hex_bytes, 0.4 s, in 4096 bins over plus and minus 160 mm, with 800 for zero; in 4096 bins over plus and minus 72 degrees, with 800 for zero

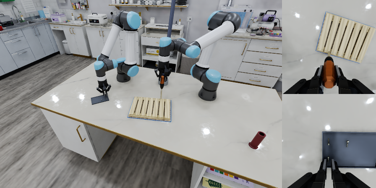R -344 772 1050, 0 100 0, -93 0 -38, 10. L 150 577 960, 0 100 -2, -99 -1 -13, 29. Camera 805, -2 60 80, 100 3 0

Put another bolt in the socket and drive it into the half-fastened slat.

8077FE815800800800E1F803802821800800800E1F
